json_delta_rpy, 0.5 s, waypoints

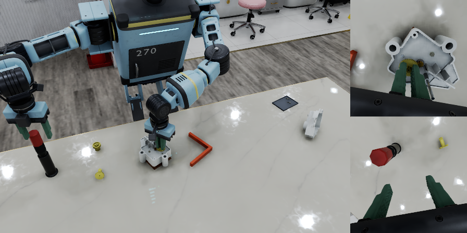R 475 -519 268, 0 0 -100, 29 96 0, 62. L 489 -109 77, 0 0 -100, -74 -68 0, 10. Camera 1219 -309 910, -70 25 -67, 34 94 0

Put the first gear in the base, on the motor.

{"right": {"position": {"x": -0.3, "y": 0.2, "z": 0.4}}, "left": {"position": {"x": -0.8, "y": 0.7, "z": 2.8}, "rotation": {"roll": 0.2, "pitch": -0.1, "yaw": 6.4}, "grip": 0.00}}
